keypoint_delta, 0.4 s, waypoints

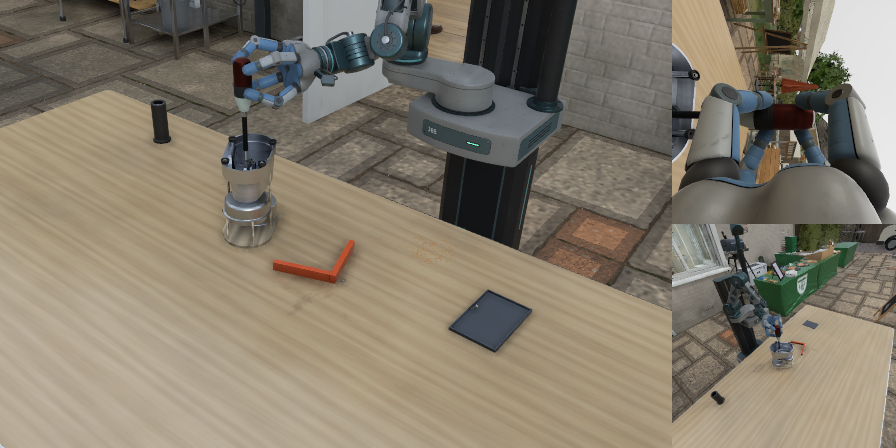R -163 549 1375, -85 2 -53, -38 -72 58, 49, tips 0 -34 156, 33 0 156, 0 35 156, -33 0 156. Base. Camera 888, 2 54 84, 100 -3 0

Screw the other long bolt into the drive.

R502499499494489510506511492t500524489i465489481m497469484r539489477
